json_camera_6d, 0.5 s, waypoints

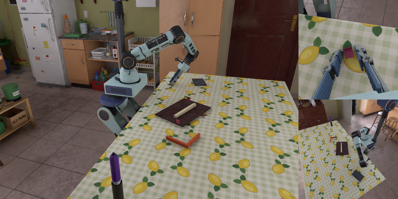R 193 -150 1914, -56 78 28, -14 -43 89, 36. Base. Camera 726, -3 -90 -43
{"arm": {"position": [0.193, -0.150, 1.914], "rotation": [-0.817, -0.458, -0.350, -0.142, -0.427, 0.893], "gripper": 0.036}, "base": [0.000, 0.000, 0.000]}

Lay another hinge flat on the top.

{"arm": {"position": [0.193, -0.149, 1.914], "rotation": [-0.818, -0.458, -0.349, -0.142, -0.428, 0.893], "gripper": 0.001}, "base": [0.000, 0.000, 0.000]}
